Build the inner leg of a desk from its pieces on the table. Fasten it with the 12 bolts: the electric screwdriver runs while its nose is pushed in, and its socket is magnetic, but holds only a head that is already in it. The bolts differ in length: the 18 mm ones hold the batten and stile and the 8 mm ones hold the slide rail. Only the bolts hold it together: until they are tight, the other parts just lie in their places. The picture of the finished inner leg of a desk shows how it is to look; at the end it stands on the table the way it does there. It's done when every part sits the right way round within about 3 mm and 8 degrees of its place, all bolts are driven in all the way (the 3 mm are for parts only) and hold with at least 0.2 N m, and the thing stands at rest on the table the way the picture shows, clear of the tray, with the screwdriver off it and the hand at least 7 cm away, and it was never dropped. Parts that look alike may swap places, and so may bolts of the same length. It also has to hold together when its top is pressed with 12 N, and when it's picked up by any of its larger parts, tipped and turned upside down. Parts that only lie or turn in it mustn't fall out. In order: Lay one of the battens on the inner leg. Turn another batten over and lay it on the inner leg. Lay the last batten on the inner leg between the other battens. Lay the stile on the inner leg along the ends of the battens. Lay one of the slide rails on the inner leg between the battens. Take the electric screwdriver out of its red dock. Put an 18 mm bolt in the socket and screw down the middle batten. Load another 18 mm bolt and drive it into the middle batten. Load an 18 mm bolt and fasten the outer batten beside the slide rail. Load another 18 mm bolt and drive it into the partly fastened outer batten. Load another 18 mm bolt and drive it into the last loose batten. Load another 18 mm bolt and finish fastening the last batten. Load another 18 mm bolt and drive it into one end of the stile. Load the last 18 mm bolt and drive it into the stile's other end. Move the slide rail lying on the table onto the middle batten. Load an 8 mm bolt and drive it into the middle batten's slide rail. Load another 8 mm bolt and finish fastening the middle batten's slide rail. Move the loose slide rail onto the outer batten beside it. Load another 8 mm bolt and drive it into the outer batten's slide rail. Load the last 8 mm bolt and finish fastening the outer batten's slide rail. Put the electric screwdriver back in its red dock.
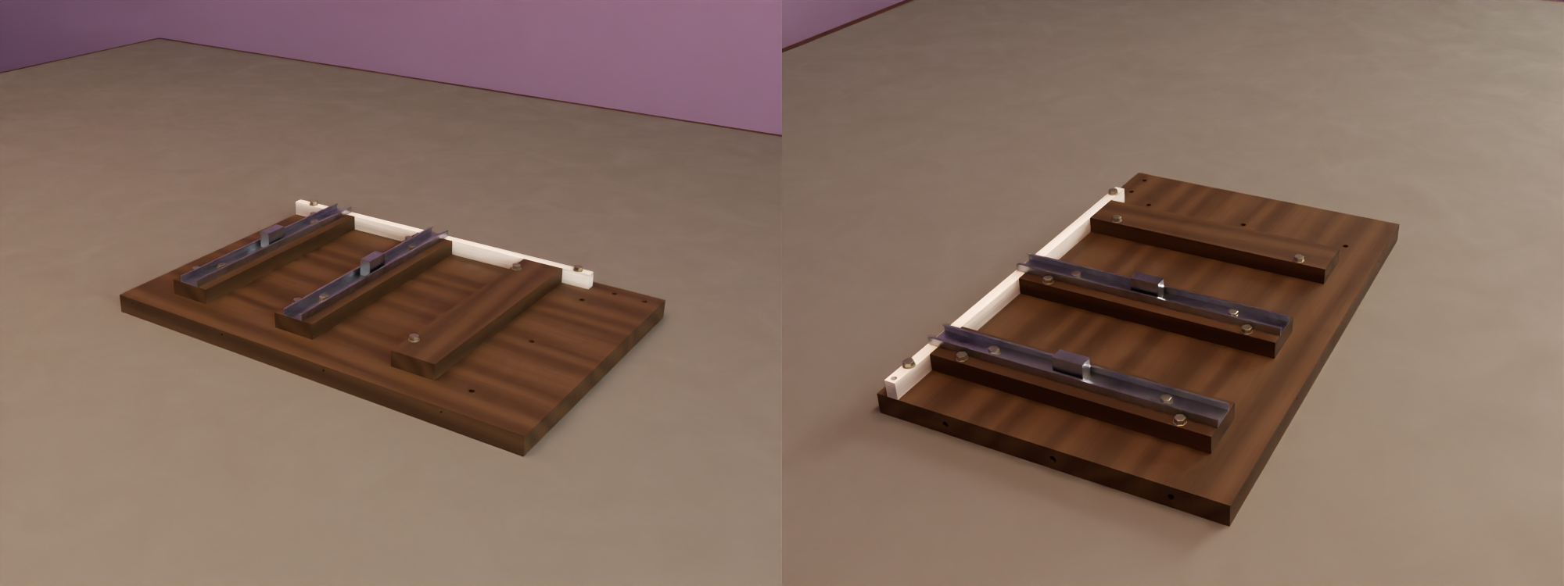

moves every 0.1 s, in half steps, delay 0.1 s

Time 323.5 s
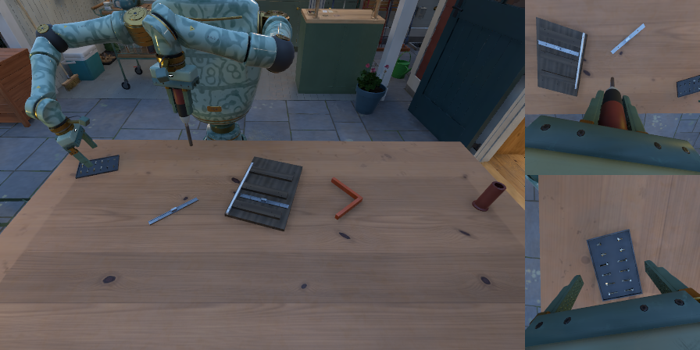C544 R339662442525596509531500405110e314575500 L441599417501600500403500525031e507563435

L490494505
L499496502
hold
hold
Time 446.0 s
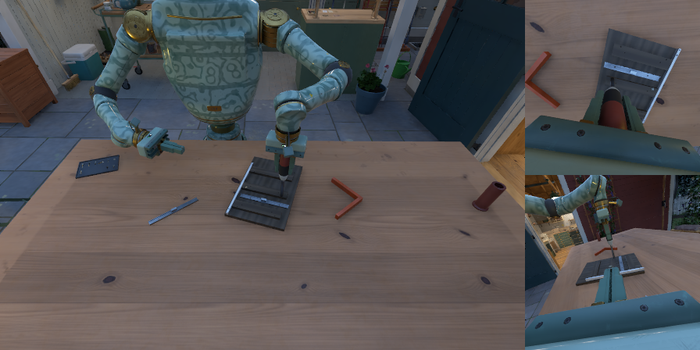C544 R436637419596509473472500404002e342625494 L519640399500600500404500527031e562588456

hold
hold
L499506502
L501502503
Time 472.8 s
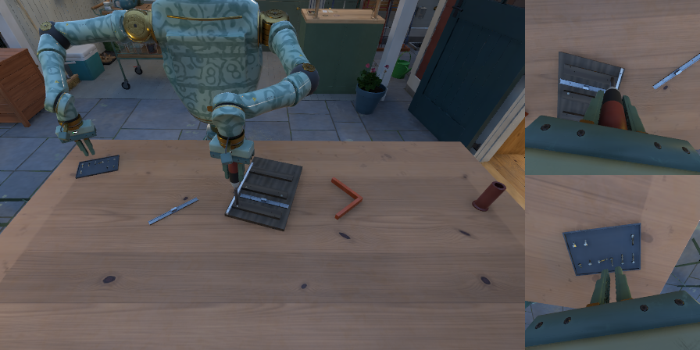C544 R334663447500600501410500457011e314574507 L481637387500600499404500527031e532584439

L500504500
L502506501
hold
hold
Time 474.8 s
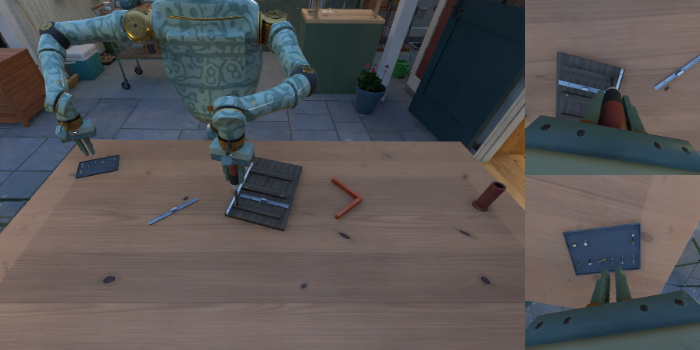C544 R334663447500600501410500457011e314574507 L481638387499600499404500527031e532587439

hold
L502510501
hold
L502510501
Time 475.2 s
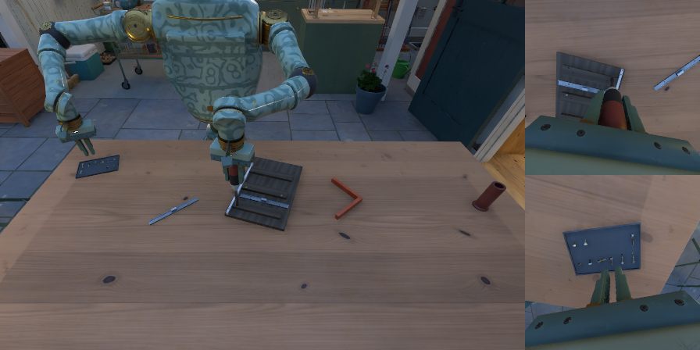C544 R334663447500600500410500457011e314574507 L481639387499600499404500527031e532587439

hold
L502510501
hold
L502510501
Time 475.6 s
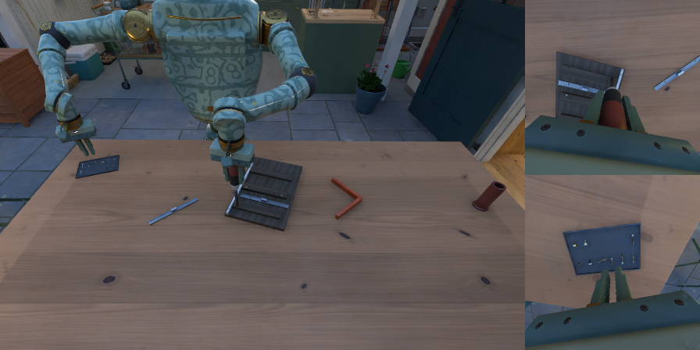C544 R334663447500600500410500457011e314574507 L481639387499600499404500527031e532587439

hold
L502512501
hold
hold
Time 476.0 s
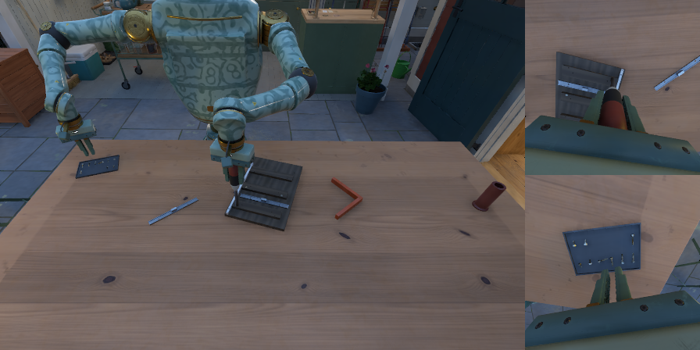C544 R334663447500600500410500457011e314574507 L481639387499600499404500527031e531587439

hold
R500500500500500500503
R500508500500498500500
R499522502500494500495
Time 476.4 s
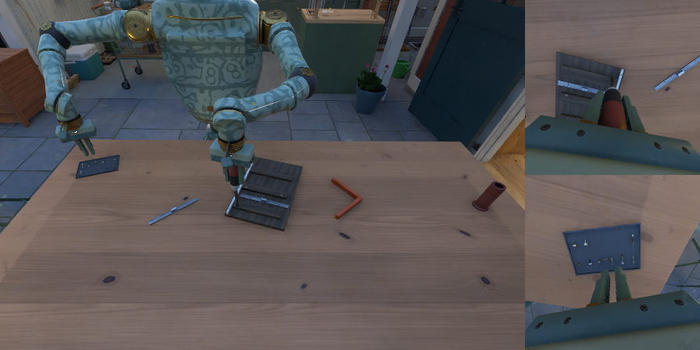C544 R334663447500600500410500457014e314575507 L481639387499600499404500527031e531587439

R499536502500492500500
R502546501500490500500
R502540501
R501524498 L502510501
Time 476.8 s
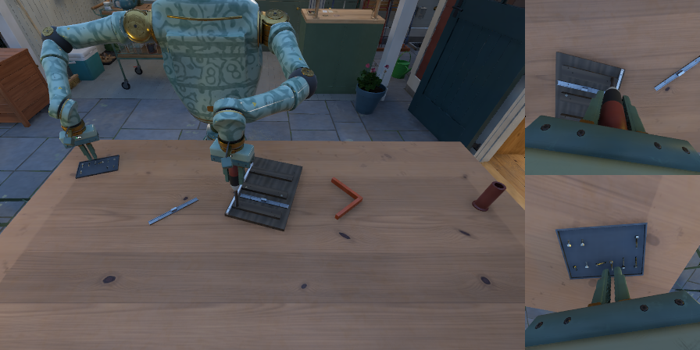C544 R334672447501600501413501451008e314580506 L481639387499600499404500527031e531587439

R501512498
hold
R501502498 L502510501
hold
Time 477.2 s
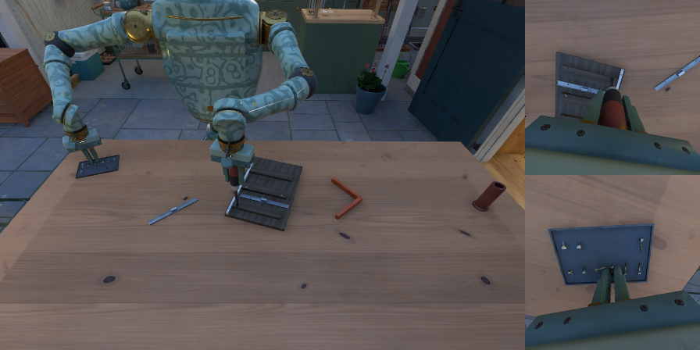C544 R334674447500600501413501451008e315582505 L481639387499600500404500527031e531587440

L502510501
hold
L502512501
R502500501500500500492
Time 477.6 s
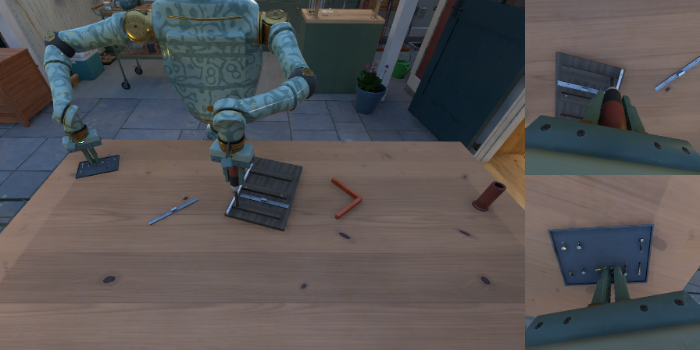C544 R334674447500600501413501451008e315582505 L481640387499600500404500527031e531588440

hold
R500500500
R500500500497500501500 L502510501
hold
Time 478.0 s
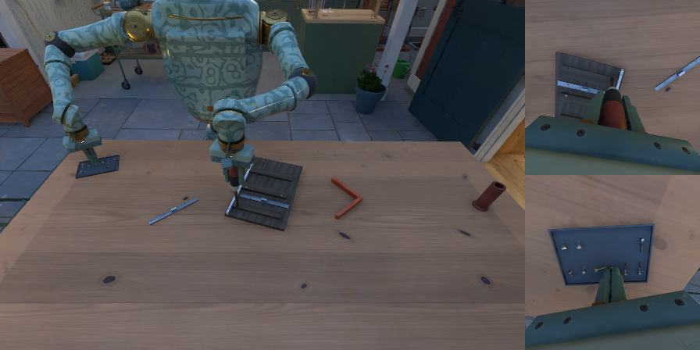C544 R334674447500600500413500451002e315582505 L481640387499600500404500527031e531588440

R500500500500500500500 L502510501
hold
L502512501
hold
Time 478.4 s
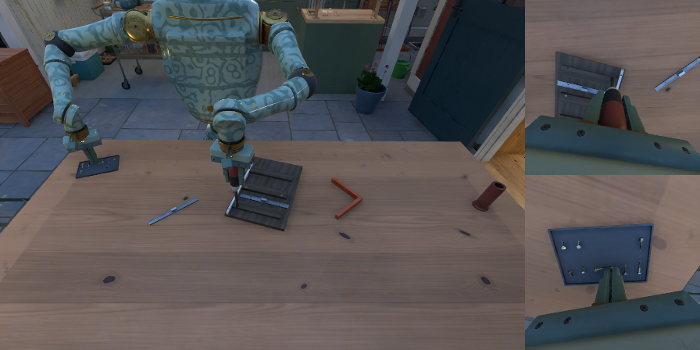C544 R334674447500600500413500451002e315582505 L481640387499600500404500526031e531588439

hold
hold
hold
hold
hold
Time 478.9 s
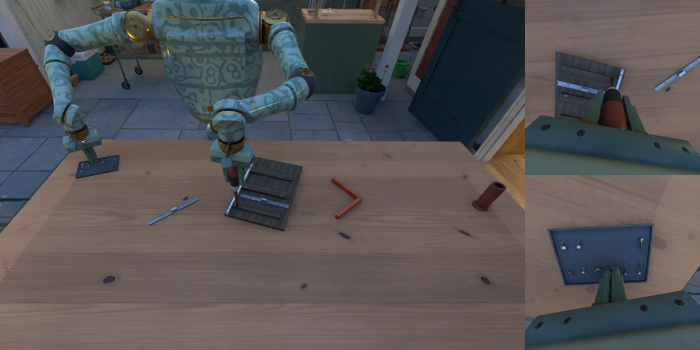C544 R334674447500600500413500451002e315582505 L481640387500600500404500527031e531588439

hold
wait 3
R502488501
R503470499
R509452496499498497500
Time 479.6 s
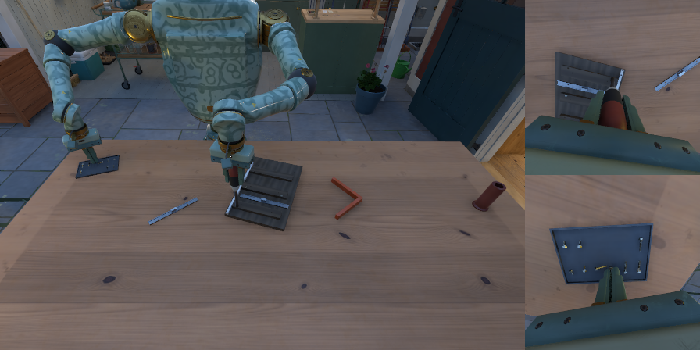C544 R334671447500600499413500451002e314579506 L481640387500600500404500527031e531588439

R520442494498494492500
R548448487495490481500
R576462479492484471500
R593472475487480464500
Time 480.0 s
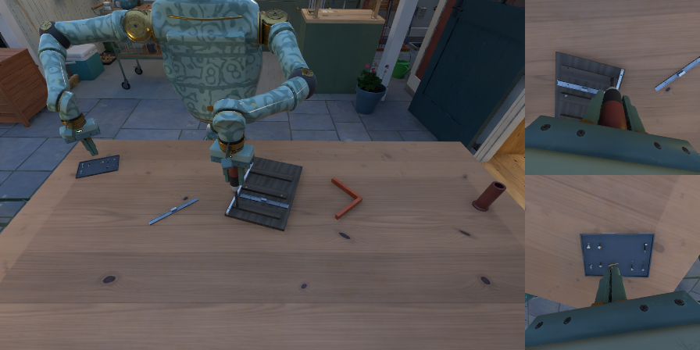C544 R344661444513599496417508444002e314574507 L481640387500600499404500527031e531588440

R598478474485480463500
R601478473482480461500
R607476472480478460500
R609474471479480459500
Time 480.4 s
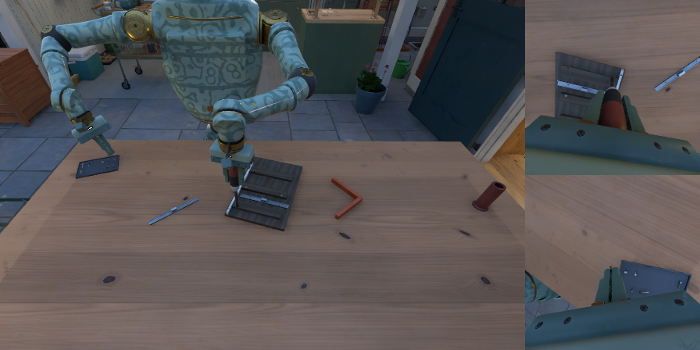C544 R366656439541591488432522430002e314579505 L481640387500600500404500527031e531588439

R609474471476480459500
R604476472475482461500
R598480471475484464500
R599478472474484463500
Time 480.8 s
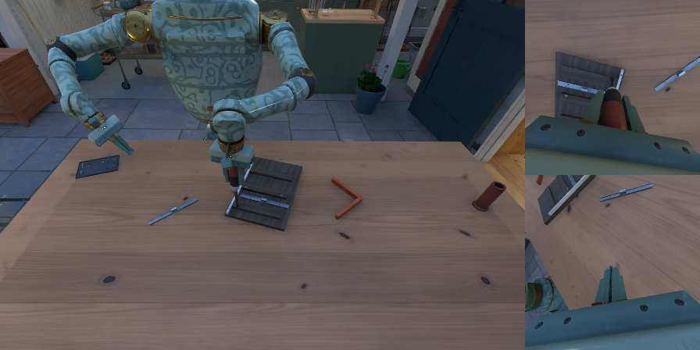C544 R388651432566573481449525418002e317589502 L481640387500600500404500527031e531588439

R604474472472486462500
R601472473471488463500
R597474475472490466500
R597474475470490465500
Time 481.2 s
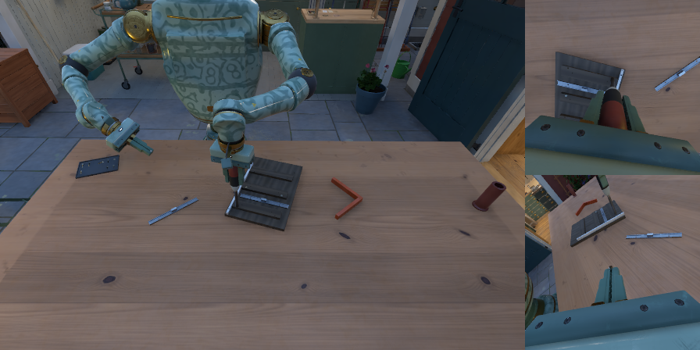C544 R409645427584548476464518409002e323604499 L481640387500600500404500527031e531588439

R598474474468492464500
R595474476470494465500
R587476476471496468500
R568482481476498474500
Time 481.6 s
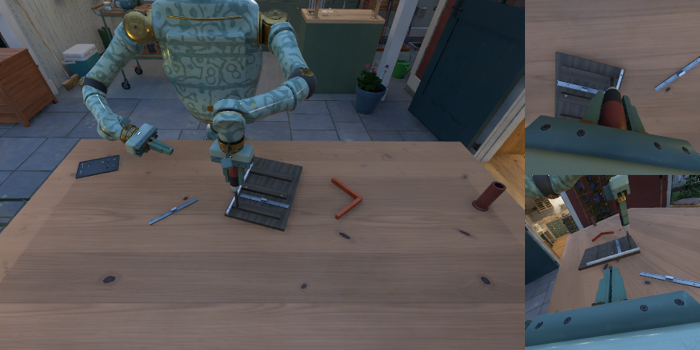C544 R429639421594519473472505404002e337622496 L481640387500600500404500527031e531588439

R548488487484500483500
R528492493492500490500
hold
hold
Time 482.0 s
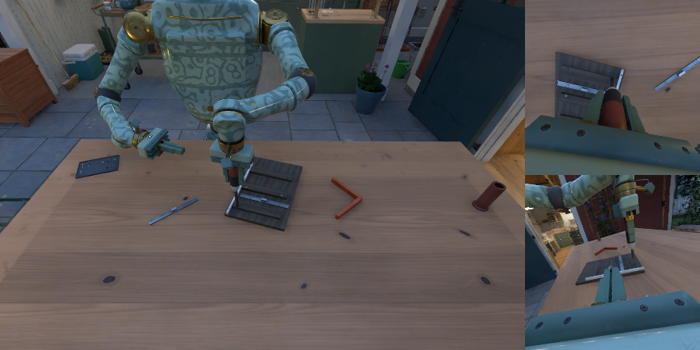C544 R436637420596509473473500404002e344628495 L481640387500600500404500527031e531588439

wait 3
L502508501
L502504501
R501500498 L502500501
L502498501
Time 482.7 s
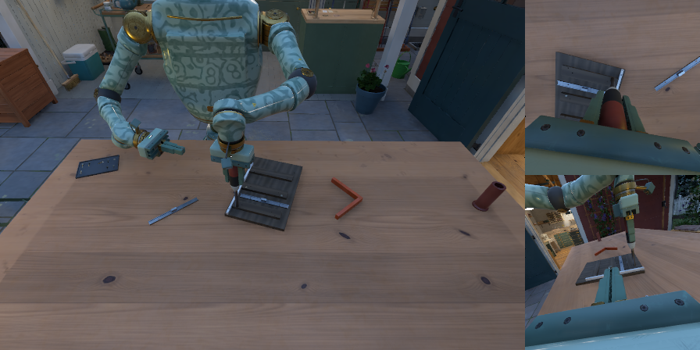C544 R436637419596509473473500404002e344628495 L481639387500600500404500527031e531587439

L502502501
L502510501
L502514501
L502514501
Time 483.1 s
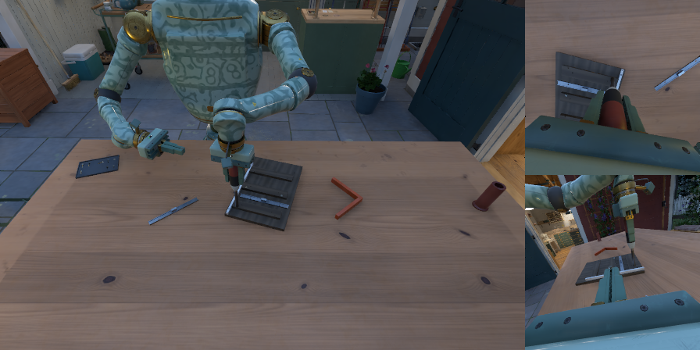C544 R436637419596509473473500404002e344628495 L481640387499600500404499527031e531588440

hold
L502512501
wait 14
L502506501
L502498501
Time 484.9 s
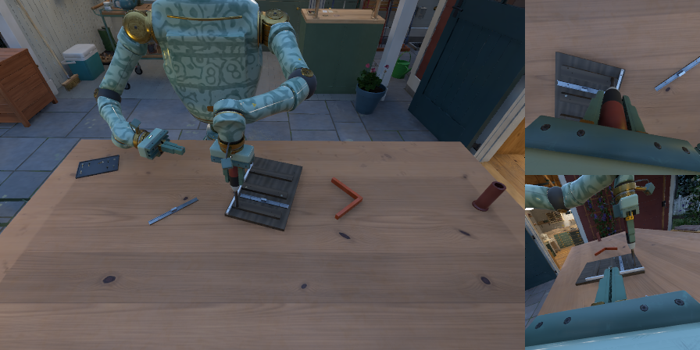C544 R436637419596509473473500404002e344628495 L481640387500600500404500527031e531588439

L502496501500498500500
L502498501500494500500
L502498501500494500500
L502496501500496500500
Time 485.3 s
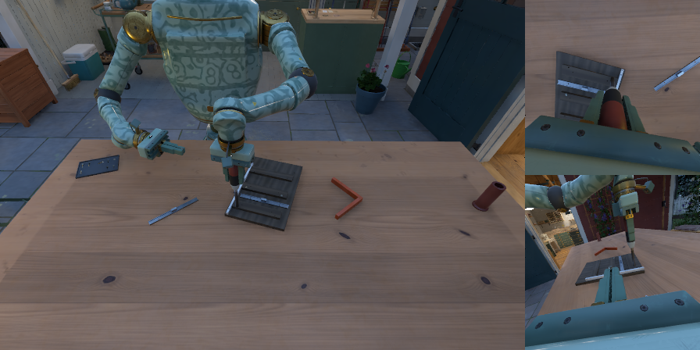C544 R436637419596509473473500404002e344628495 L481639387499600500403499525031e532587439

L502494501500496500500
L502490501
hold
hold
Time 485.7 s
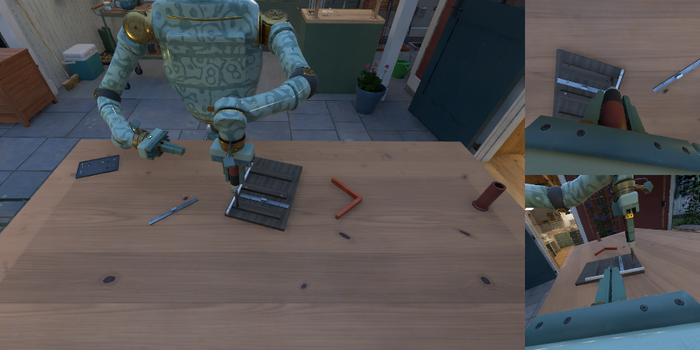C544 R436637419596509473473500404002e344628495 L481638387499600500403499523031e532586439

L499498502
hold
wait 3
L499488502
L498460503
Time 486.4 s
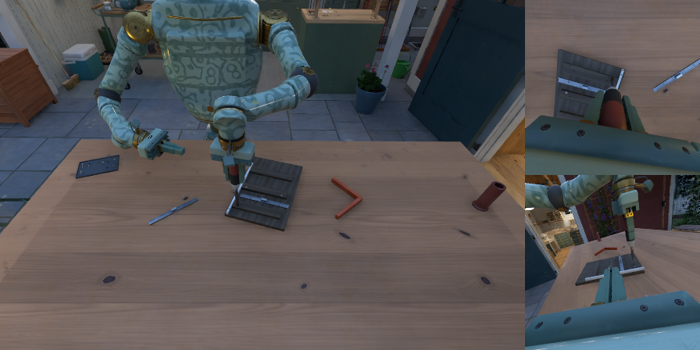C544 R436637419596509473473500404002e344628495 L481637387499600500403499523031e532586439

L488434512
L464426527
L445430539501502498500
L435434545
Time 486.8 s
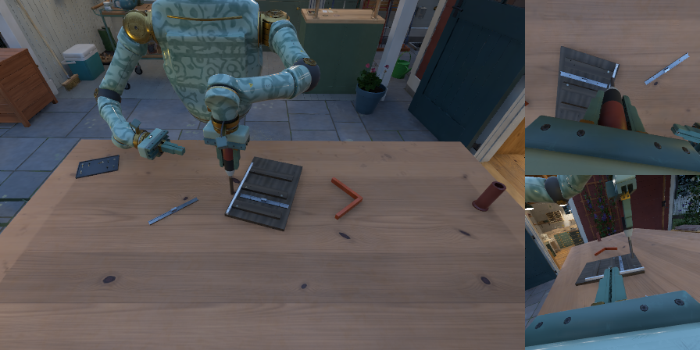C544 R436637419596509473473500404002e344628495 L475623392499600499403500523031e531577437

L433436544500502500500
L435438545500502500500
L438438547502504501500
L437436548
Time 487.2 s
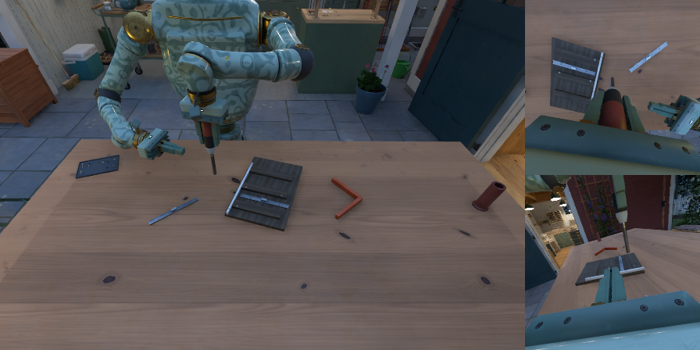C544 R436637419596509473473500404002e344628495 L461610401500600500403500525031e524567435

L434436551500502500500
L431444551500502500500
L431458551
L434480551
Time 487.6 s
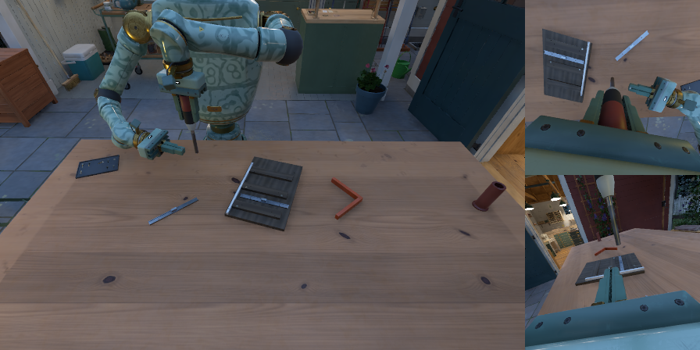C544 R436637419596509473473500404002e344628495 L446598412500600500404500526031e514557435

L445498544
L469502523
hold
L502498501
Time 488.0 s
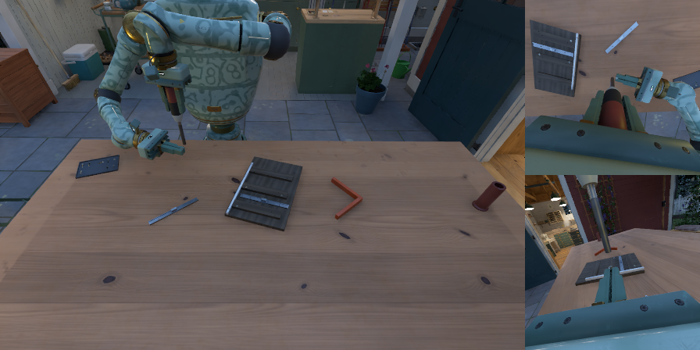C544 R436637419596509473473500404002e344628495 L439599418500600500404500526031e508556436

hold
hold
hold
hold
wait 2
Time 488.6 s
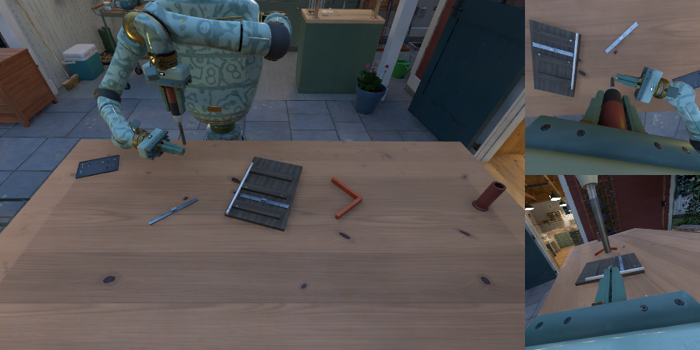C544 R436637419596509473473500404002e344628495 L439599418499600500404499526031e508556436

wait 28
L497498501
L491502504
L487508506
L484512507
L487512506
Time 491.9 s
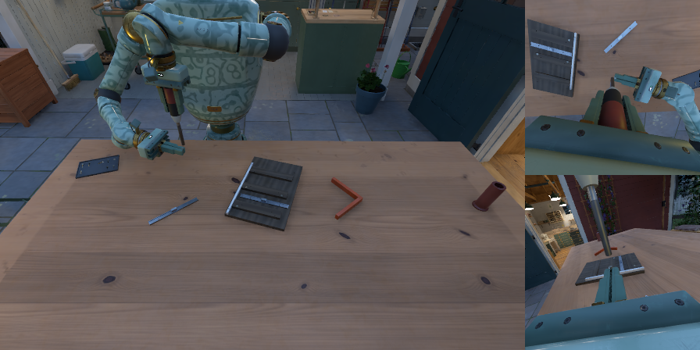C544 R436637419596509473473500404002e344628495 L437600418499600500404499526031e506557436

L493510503
L499506502
L501504503
L501504503
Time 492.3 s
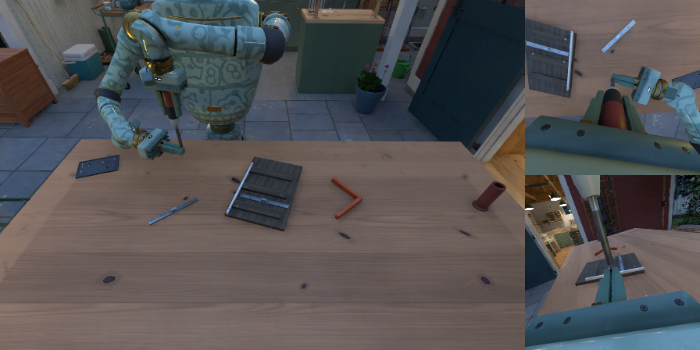C544 R436637419596509473473500404002e344628495 L435603419499600500404499526031e506559435

hold
L500500500
L500500500
hold
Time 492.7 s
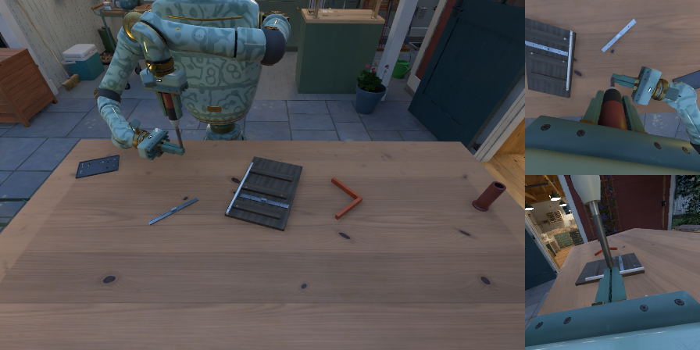C544 R436637419596509473473500404002e344628495 L435603419499600500404499526031e505559435

hold
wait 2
L501498503500506500500
L500498504500524500500
L499498506500542500500
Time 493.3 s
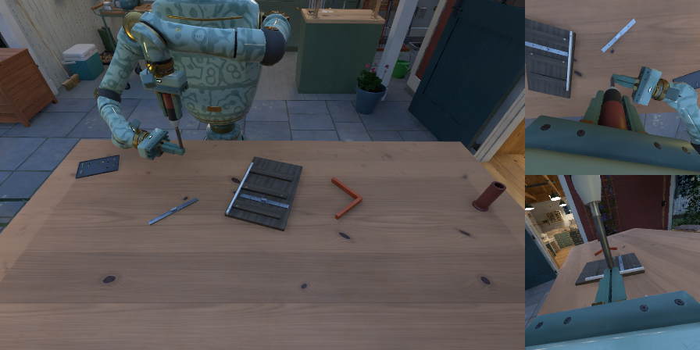C544 R436638419596509473473500404002e344628495 L435604419499600500405499530031e505560435

L496498502500550500500
L497500498500552500500
L499500497500550500500
L504498500500550500500
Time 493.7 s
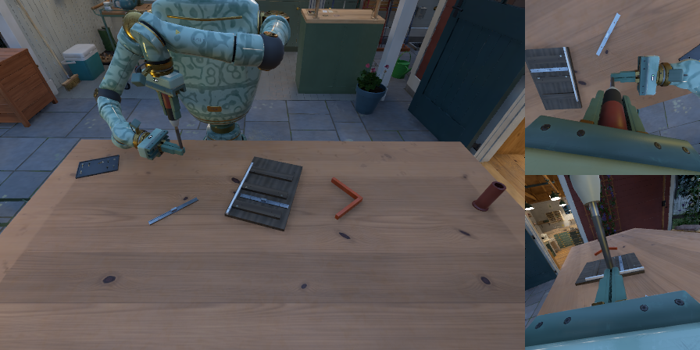C544 R436638419596509473472500404002e344628495 L435604419500600500422500563031e504564435

L505498503500550500500
L503498507500540500500
L500500504500498500500
L498500503500454500500
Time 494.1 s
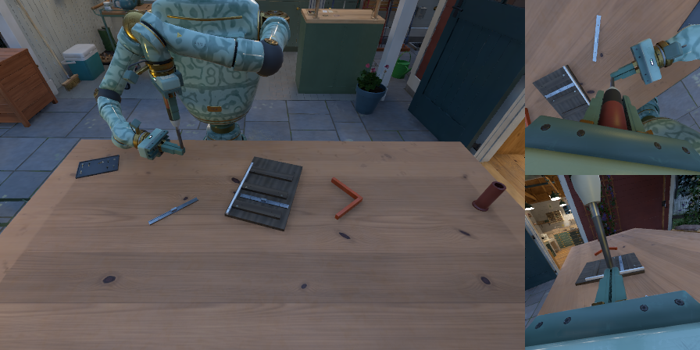C544 R436638419596509473473500404002e344628495 L435604419499600500445500583031e504566435

L499500502502432501500
L499498502502428501500
L500498500502426501500e503478502
L502498501500426500500
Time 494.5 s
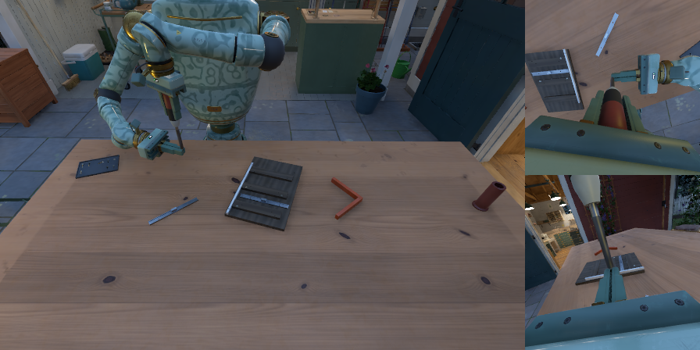C544 R436637419596509473473500404002e344628495 L435604419500600500412500547031e505561435

L503496502500426500500
L502498504500426500500
L502498504500426500500
L500498504500436500500
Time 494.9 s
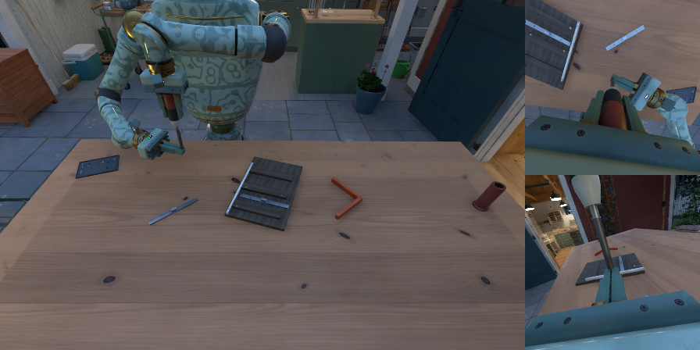C544 R436637419596509473473500404001e344627495 L436604419499600499400499492031e506555436

hold
L500498500503504499500
L500496500502526501500
L500496500500532500500
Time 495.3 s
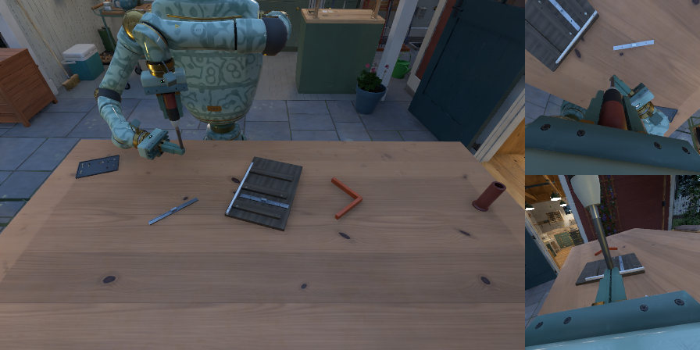C544 R436637419596509473473500404001e344627495 L436604419500600500403500477031e506554436

L499496502500520500500
hold
hold
L502496501
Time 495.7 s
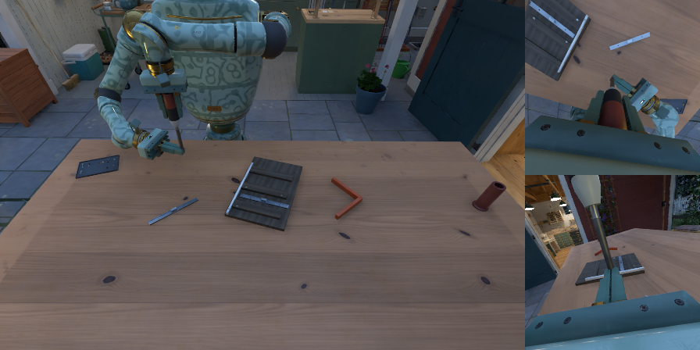C544 R436637419596509473473500404001e344627495 L435604419500600499401500489031e506555436

hold
hold
hold
hold
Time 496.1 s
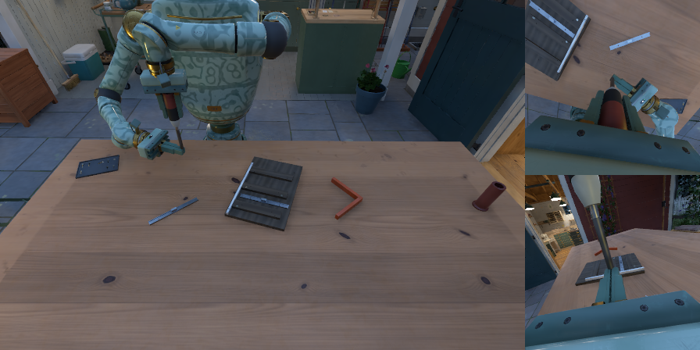C544 R436637419596509473473500404001e344627495 L436604419499600500401499489031e506555436

hold
hold
hold
hold
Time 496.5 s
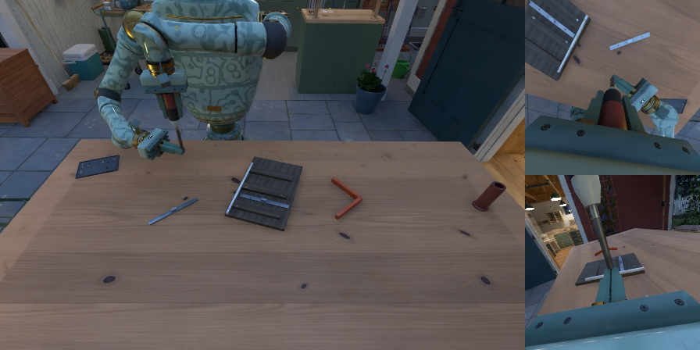C544 R436637419596509473473500404001e344627495 L436604419499600500401499489031e506555436

hold
hold
hold
hold
